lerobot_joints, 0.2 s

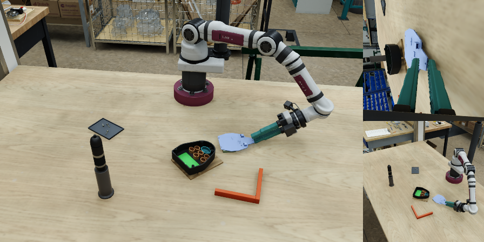R joints -63 79 56 -76 122 22, 282 251 23, 19 -86 -47, -10 46 -88, 14. Camera 1242 121 795, -79 -11 -60, -14 99 0
{"j1.pos": -62.8, "j2.pos": 79.3, "j3.pos": 56.2, "j4.pos": -76.3, "j5.pos": 121.7, "j6.pos": 21.6, "grip.pos": 17}

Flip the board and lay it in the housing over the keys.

{"j1.pos": -63.5, "j2.pos": 80.7, "j3.pos": 52.7, "j4.pos": -77.8, "j5.pos": 124.6, "j6.pos": 19.0, "grip.pos": 17}
